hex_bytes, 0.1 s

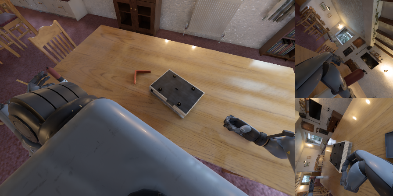R 403 517 123, -99 -8 8, 3 52 86, 0, tips 17 39 107, 24 50 109, 6 44 72, -13 41 65. L -598 479 381, 66 -2 75, 75 1 -66, 96, tips 17 13 122, 29 -106 124, 6 -107 125, -18 -107 121. Base. Head 35 62. Camera 650, 0 88 47, 100 0 0

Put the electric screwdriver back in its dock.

800800800800800800FFF8008008008008008008008008008008008008068007E9800800800000800800800800800800800800800800800800800800800800800
